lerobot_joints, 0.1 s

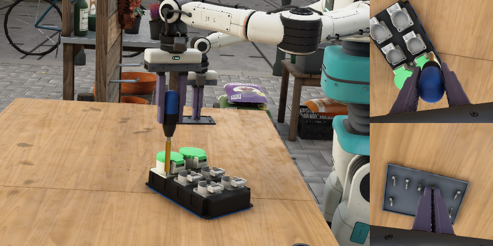R joints 60 44 -76 64 76 -75 -92, 530 -360 775, -1 3 -100, -93 -36 0, 3. L joints 81 53 -79 79 85 -93 -39, 529 359 963, 0 -1 -100, 91 42 0, 36. Torso joints 409. Base. Camera 337 1789 1363, 10 -96 -27, -99 -12 6
{"right_j1.pos": 59.9, "right_j2.pos": 44.4, "right_j3.pos": -75.6, "right_j4.pos": 64.1, "right_j5.pos": 75.9, "right_j6.pos": -74.6, "right_j7.pos": -92.3, "right_grip.pos": 2, "left_j1.pos": 81.4, "left_j2.pos": 52.6, "left_j3.pos": -78.8, "left_j4.pos": 79.4, "left_j5.pos": 84.6, "left_j6.pos": -93.2, "left_j7.pos": -38.9, "left_grip.pos": 28, "t1.pos": 408.5, "forward.pos": 0.0, "left.pos": 0.0, "turn_left.pos": 0.0}

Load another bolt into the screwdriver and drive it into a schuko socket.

{"right_j1.pos": 59.7, "right_j2.pos": 44.3, "right_j3.pos": -75.6, "right_j4.pos": 63.9, "right_j5.pos": 76.0, "right_j6.pos": -74.5, "right_j7.pos": -92.4, "right_grip.pos": 0, "left_j1.pos": 81.2, "left_j2.pos": 52.6, "left_j3.pos": -78.8, "left_j4.pos": 79.4, "left_j5.pos": 84.5, "left_j6.pos": -93.0, "left_j7.pos": -38.9, "left_grip.pos": 0, "t1.pos": 408.5, "forward.pos": -0.2, "left.pos": 0.0, "turn_left.pos": 0.0}
